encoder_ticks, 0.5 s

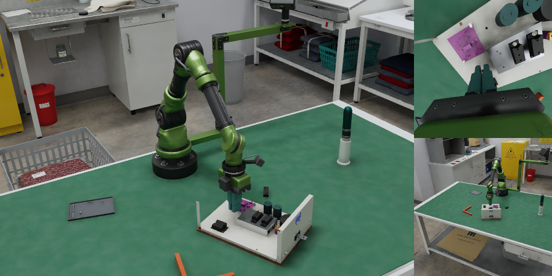R joints -3 26 0 110 -14 51 70, 399 23 60, 1 0 -100, 98 17 1, 6. Camera 1417 -569 905, -79 40 -46, 47 88 -4
2014,2348,2053,3295,1890,2628,2847,6

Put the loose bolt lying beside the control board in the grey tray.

2081,2283,2019,3393,1921,2587,2825,5
